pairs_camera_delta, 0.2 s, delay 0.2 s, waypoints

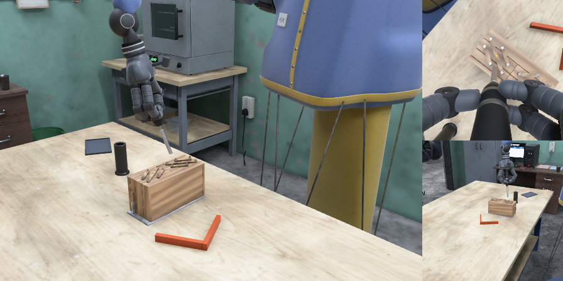R -150 -63 1114, 27 91 33, -15 38 -91, 15, tips 0 -23 159, 15 15 158, -15 14 160. Base. Camera 593, 0 -93 -37

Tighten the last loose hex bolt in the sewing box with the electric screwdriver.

position x=+3 y=-1 z=+0 rotation rx=-1.5 ry=-4.7 rz=-0.3 grip=-15 thumb thumb_x=+0 thumb_y=+12 thumb_z=-5 index index_x=+0 index_y=-7 index_z=-4 middle middle_x=+0 middle_y=-10 middle_z=-6 | base forward=+0 left=+0 turn_left=+0.0
